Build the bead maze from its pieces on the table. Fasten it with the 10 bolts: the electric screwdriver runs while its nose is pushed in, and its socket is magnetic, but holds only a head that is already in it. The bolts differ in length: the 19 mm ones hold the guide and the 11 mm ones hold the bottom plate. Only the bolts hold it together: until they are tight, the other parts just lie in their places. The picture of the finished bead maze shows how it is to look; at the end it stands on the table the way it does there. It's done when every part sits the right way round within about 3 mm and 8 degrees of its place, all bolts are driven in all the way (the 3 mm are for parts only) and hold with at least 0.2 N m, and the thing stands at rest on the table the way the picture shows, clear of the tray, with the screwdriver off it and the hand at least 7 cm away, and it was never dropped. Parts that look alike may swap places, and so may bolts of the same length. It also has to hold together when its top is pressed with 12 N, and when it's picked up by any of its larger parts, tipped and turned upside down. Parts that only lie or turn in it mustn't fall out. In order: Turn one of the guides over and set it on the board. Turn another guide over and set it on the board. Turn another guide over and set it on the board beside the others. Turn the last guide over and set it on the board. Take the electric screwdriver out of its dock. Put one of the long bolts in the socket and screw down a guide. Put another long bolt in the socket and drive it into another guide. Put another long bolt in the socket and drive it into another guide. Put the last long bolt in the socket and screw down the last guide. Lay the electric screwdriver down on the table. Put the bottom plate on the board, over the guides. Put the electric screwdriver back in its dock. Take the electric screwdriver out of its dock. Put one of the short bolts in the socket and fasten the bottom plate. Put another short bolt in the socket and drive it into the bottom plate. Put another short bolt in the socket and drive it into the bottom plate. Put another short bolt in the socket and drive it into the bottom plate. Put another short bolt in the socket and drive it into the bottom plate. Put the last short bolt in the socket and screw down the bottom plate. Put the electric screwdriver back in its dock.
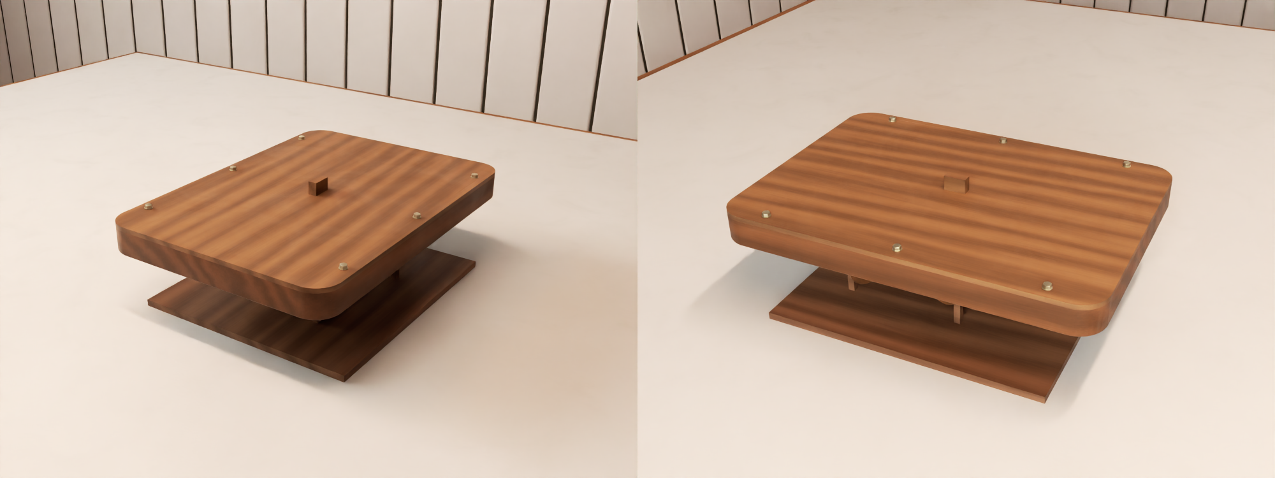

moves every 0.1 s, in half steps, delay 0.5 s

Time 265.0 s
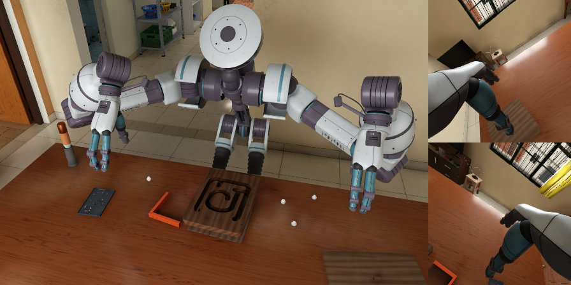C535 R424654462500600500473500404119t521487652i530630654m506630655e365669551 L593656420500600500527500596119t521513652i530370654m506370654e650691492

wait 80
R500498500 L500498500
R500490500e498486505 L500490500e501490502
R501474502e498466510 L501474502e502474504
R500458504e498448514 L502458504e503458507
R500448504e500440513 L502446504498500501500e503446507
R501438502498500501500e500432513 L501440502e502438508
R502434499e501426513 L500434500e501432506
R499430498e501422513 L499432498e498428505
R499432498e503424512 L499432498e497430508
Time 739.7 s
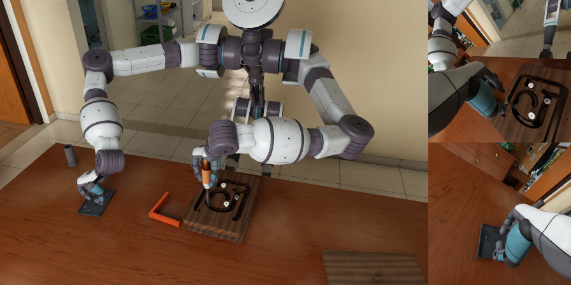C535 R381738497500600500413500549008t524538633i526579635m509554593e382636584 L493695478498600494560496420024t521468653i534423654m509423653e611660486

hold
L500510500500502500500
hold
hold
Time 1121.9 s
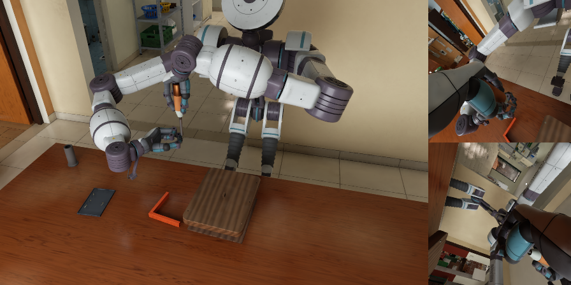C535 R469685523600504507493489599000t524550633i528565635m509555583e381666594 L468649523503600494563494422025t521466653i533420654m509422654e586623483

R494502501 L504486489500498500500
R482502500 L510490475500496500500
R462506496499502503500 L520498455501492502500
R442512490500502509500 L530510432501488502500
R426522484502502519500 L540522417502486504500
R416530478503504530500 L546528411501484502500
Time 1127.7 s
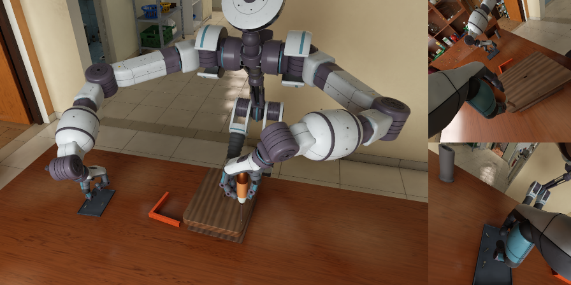C535 R382739508500600500543500590006t524539633i526577636m508554593e382651585 L521687450506600499593494464024t521466652i533420654m509422654e638645490

hold
hold
Lt503477493
hold
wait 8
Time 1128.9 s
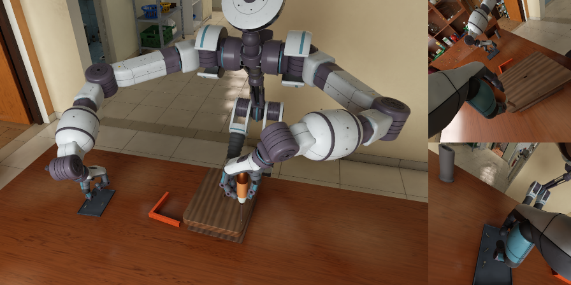C535 R382739508500600500543500590006t524539633i526577636m508554593e382651585 L521687450506600499593494464025t522466653i533420654m509422654e638645490

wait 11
Lt502477493
L499500498
L499502494
L499504494
L499506498
hold
L501504502
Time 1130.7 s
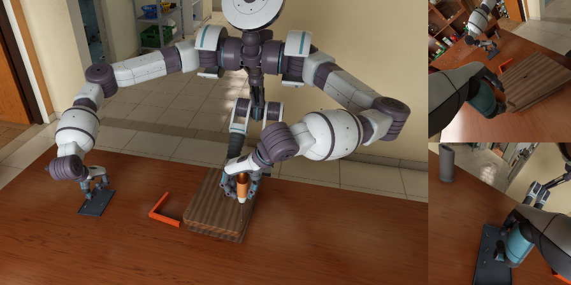C535 R382739508500600500543500590006t524539633i526577636m508554593e382651585 L521687450506600499593494464025t522466653i533420654m509422654e638645490

L501502502
L500504500
L500502500t503477493
L500502500
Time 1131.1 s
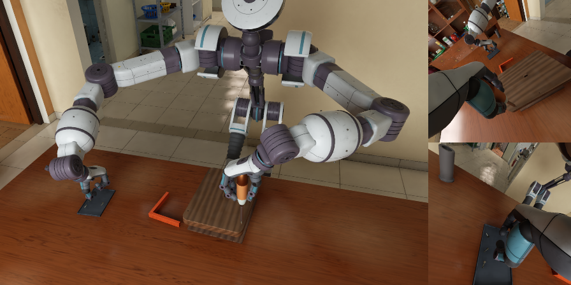C535 R382739508500600500543500590006t524539633i526577636m508554593e382651585 L521688449506600499593494464024t521466652i533420654m509422654e637646490

L501502502
L500502500
L500502500
L500502500
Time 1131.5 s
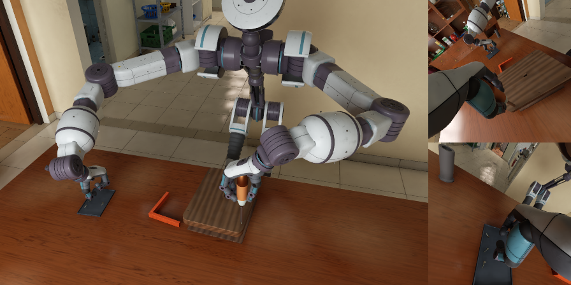C535 R382738508500600500543500590006t524539633i526577636m508554593e382651585 L521689449506600499593494464024t521466652i533420654m509422654e637646490

hold
L498502501
hold
L500498500
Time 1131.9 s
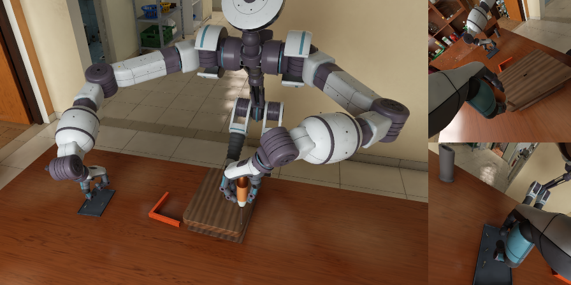C535 R382738508500600500543500590006t524539633i526577636m508554593e382651585 L521690449506600499593494464024t521466652i533420654m509422654e638647490

hold
hold
hold
hold
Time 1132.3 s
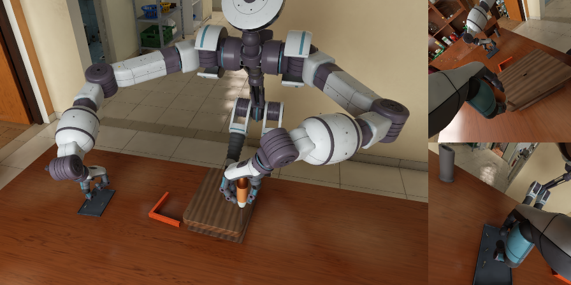C535 R382738508500600500543500590006t524539633i526577636m508554593e382651585 L521691449506600499593494464024t521466652i533420654m509422654e638647490

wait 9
L501500502498500501500
L502504504
L503506505496500502500
L503508505496500502500t504477494
L504508505496500502500
L504508503
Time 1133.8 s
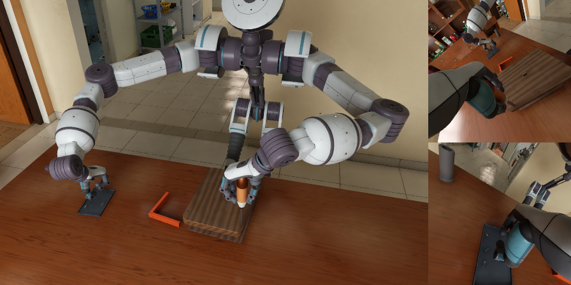C535 R382738508500600500543500590006t524539633i526577636m508554593e382651585 L521691449506600499593494464024t521466652i533420654m509422654e637647490

L500510500
Lt503477493
hold
L500508500
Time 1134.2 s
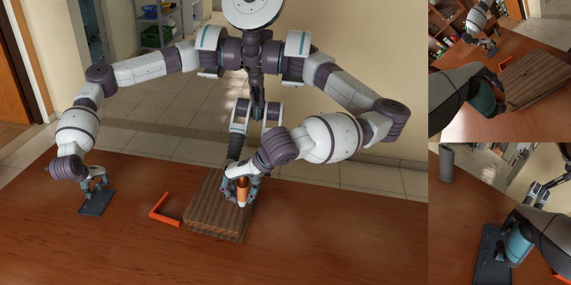C535 R382738508500600500543500590006t524539633i526577636m508554593e382651585 L521691450505600496593494464024t521466653i533420654m509422654e639647491

L502510499
hold
hold
L500510500500502500500
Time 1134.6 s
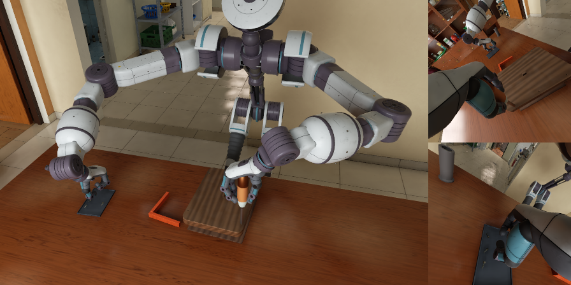C535 R382738508500600500543500590006t524539633i526577636m508554593e382651585 L521691450504600495593494464024t521466653i533420654m509422654e640648491

hold
hold
hold
L500510500
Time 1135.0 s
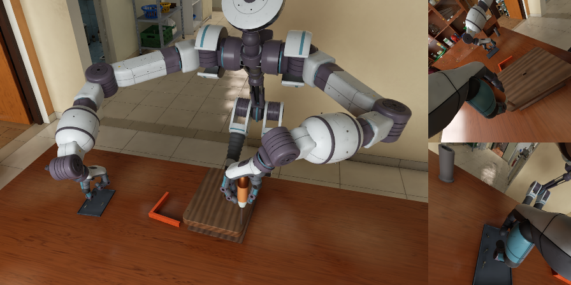C535 R382738508500600500543500590006t524539633i526577636m508554593e382651585 L521692450504600495593494464024t521466653i533420654m509422654e640648491

hold
hold
L499510498
hold
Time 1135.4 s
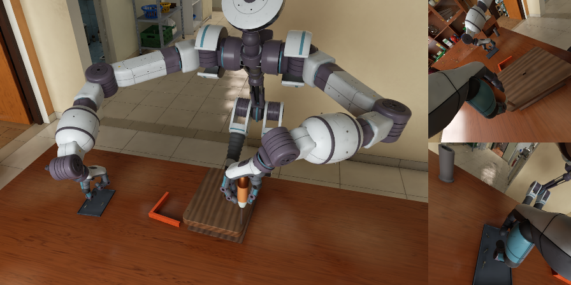C535 R382738508500600500543500590006t524539633i526577636m508554593e382651585 L521692450504600495593494464024t521466653i533420654m509422654e640648491

hold
L502510499
hold
L500512500
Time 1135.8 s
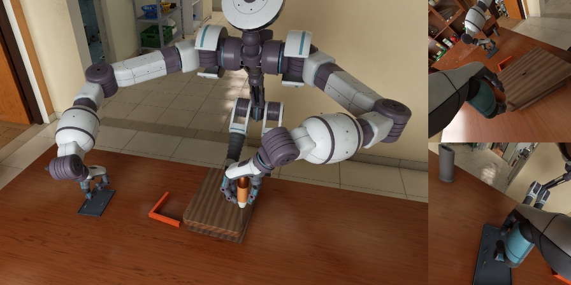C535 R382738508500600500543500590006t524539633i526577636m508554593e382651585 L521692450504600495593494464024t521466653i533420654m509422654e640648491

L500510500
hold
L500510500
hold
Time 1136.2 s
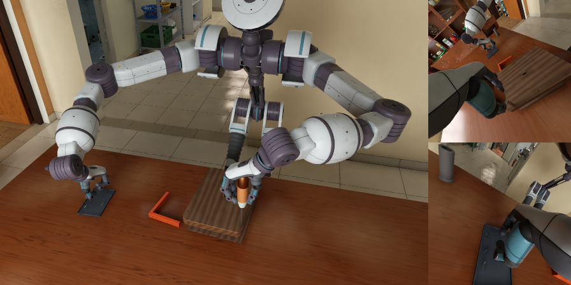C535 R382738508500600500543500590006t524539633i526577636m508554593e382651585 L521692450504600495593494464024t521466653i533420654m509422654e640648491

L500512500502502499500
hold
hold
hold
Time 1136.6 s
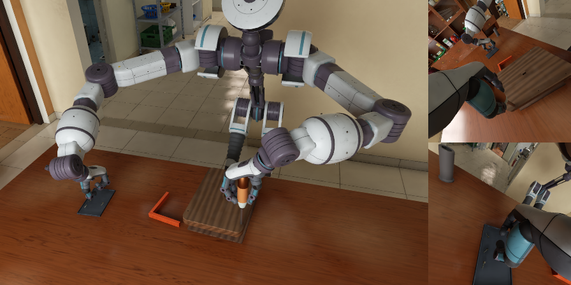C535 R382738508500600500543500590006t524539633i526577636m508554593e382651585 L521692450504600495593494464024t521466653i533420654m509422654e640648491

hold
hold
hold
L502512499
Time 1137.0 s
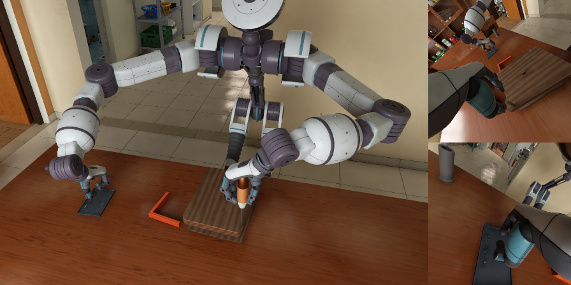C535 R382738508500600500543500590006t524539633i526577636m508554593e382651585 L521693450504600495593494463024t521466653i533420654m509422654e640648491

Li498516494
Lt493477493m500504498
L501510502t490477493
Lm500506498
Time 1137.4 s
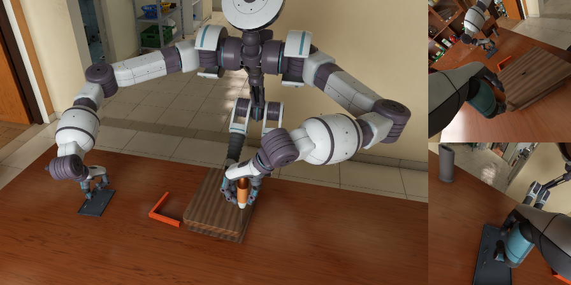C535 R382738508500600500543500590006t524539633i526577636m508554593e382651585 L521693450504600495593494463024t521466653i533420654m509422654e640648491

Lt499477493
Lm500509498
L500512500500502500500t502477494
Li497514495
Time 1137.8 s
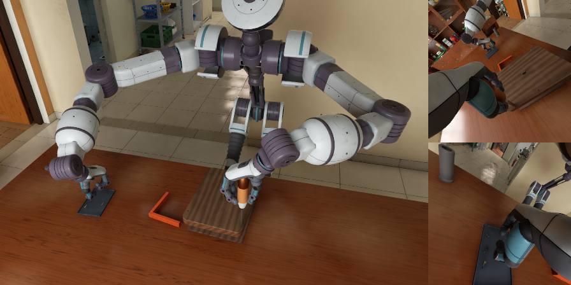C535 R382738508500600500543500590006t524539633i526577636m508554593e382651585 L521693450504600495593494463024t524466653i534420654m508422653e640649491

hold
Lt502476493
hold
hold
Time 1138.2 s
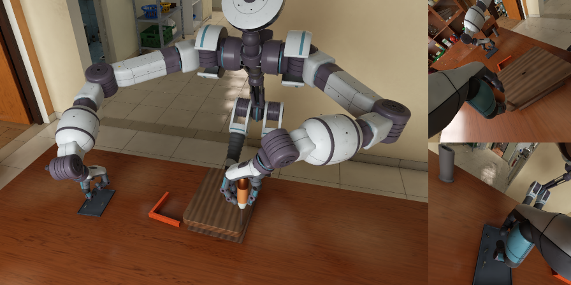C535 R382738508500600500543500590006t524539633i526577636m508554593e382651585 L521693450504600495593494463025t521466652i534421653m508421653e640649491

hold
Li498514496
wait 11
Lt503476493
hold
hold
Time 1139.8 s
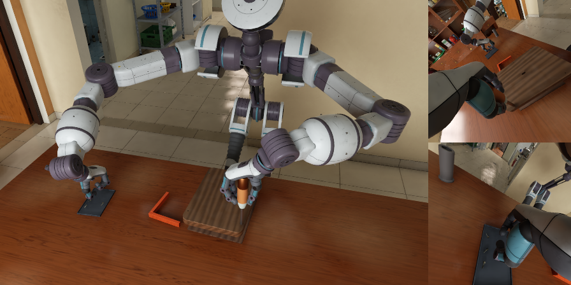C535 R382738508500600500543500590006t524539633i526577636m508554593e382651585 L521693450504600495592494462025t521467653i533421654m508422654e640649491

hold
hold
hold
hold
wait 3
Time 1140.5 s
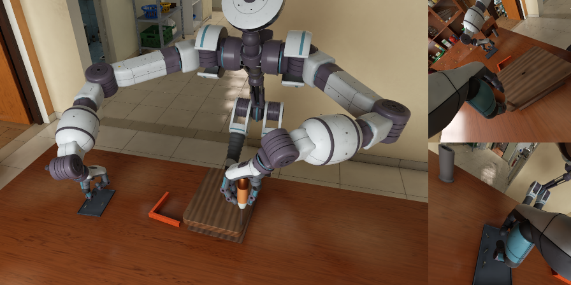C535 R382738508500600500543500590006t524539633i526577636m508554593e382651585 L521693450504600495592494462025t521467653i533421654m508422653e640649491

hold
hold
hold
hold
Lt502475493
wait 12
Lm500508498
hold
hold
hold
hold
hold
hold
hold
hold
hold
R497502499t500502500i500498500
R491506504500496500500t500503499i500498499m500500499 L501510497
R483510510500494500500t500503499i500497499m500500496 L501506497t503475493
R475516517500490500500t500503499 L500498500
R469520519500488500500m500500496 L500488500
R476522516500490500500t500499501i500501501m500500503 L500472500
R486520509500494500500m500500503 L496456502
R495516503 L486438513501504502500
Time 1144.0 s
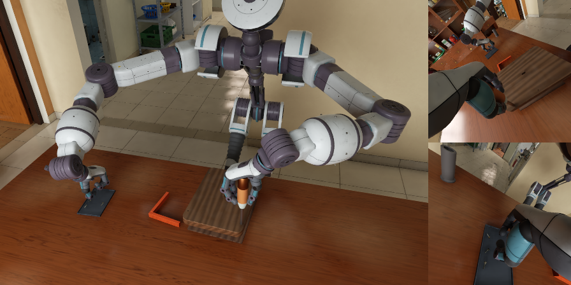C535 R381739509500600500542500591003t524541633i527575635m508554592e382651585 L521693450504600495592494462025t521467653i533421654m508422654e640649491

R499510503m500500502 L472438529501506502500t501476493
L455442544501510502500
R500502500 L442446555502512504500
L434452565502514504500
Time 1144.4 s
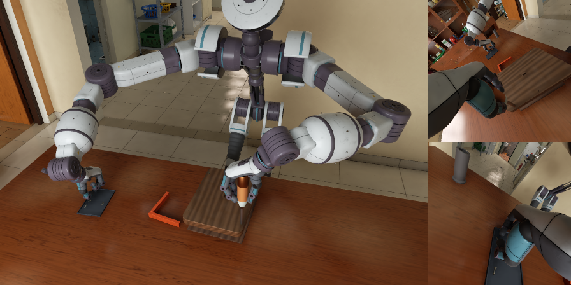C535 R375743512501600500536500593001t524543633i527574635m508554590e381652587 L521690450504600495592494462025t522466653i533421654m508421654e639648491

L431454569500516504500
L431452573500516504500
L432452575502516504500e448476485
L437454577501516502500
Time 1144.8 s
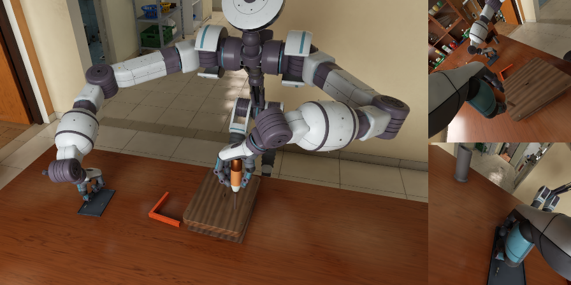C535 R375745512500600500535500594003t524542633i527575636m508554593e381652587 L515678457502600495590496457025t521466653i533421654m508421654e636643489

L439456580500516500500
L440456582500516500500
L440458582500516500500
L442458583502516499500m500509497
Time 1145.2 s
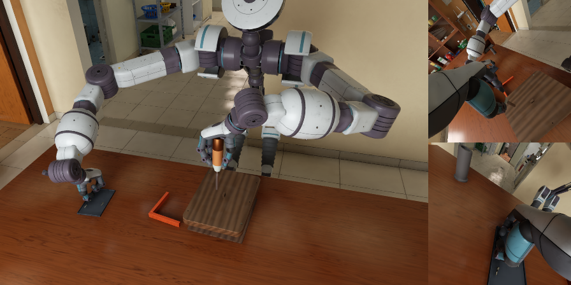C535 R375745512500600500535500594003t524542633i527575636m508554593e381653587 L501668471499600496585498448025t521466653i533421654m508421654e627640486

L446460586502516499500
L448460587499516498500
L451462588499516498500
L454464589499514498500
